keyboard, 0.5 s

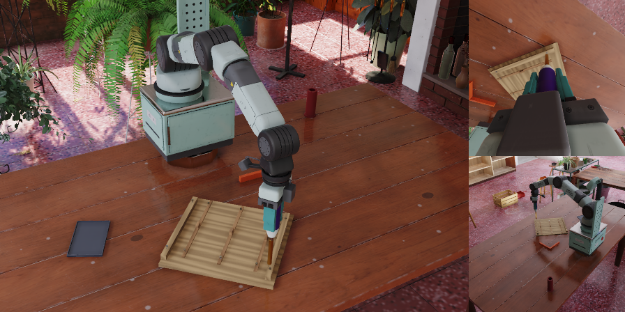R 108 885 1100, 0 100 0, -42 -1 -91, 35. Camera 1068, 1 54 84, 100 -2 0

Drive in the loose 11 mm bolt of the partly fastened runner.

> a14 f2 w12 e3 x10
